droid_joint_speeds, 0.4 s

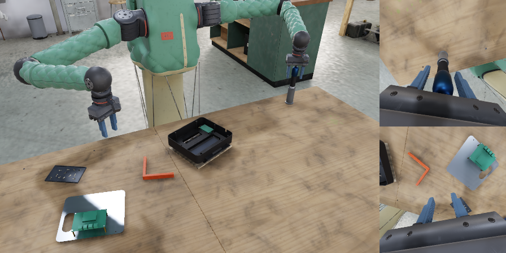R joints 69 67 -61 104 -95 101 -1, 732 -481 272, 0 0 -100, 58 -81 0, 40. L joints 103 98 -111 127 -97 85 -1, 488 574 170, 0 0 -100, -50 -86 0, 59. Torso joints 665. Camera 1693 -548 913, -76 31 -57, 39 92 -2

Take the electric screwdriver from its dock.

[0.00, 0.00, 0.00, 0.00, 0.00, 0.00, 0.00, 0.64, -0.01, 0.00, 0.00, 0.00, 0.00, -0.01, 0.00, 0.82, 0.000]
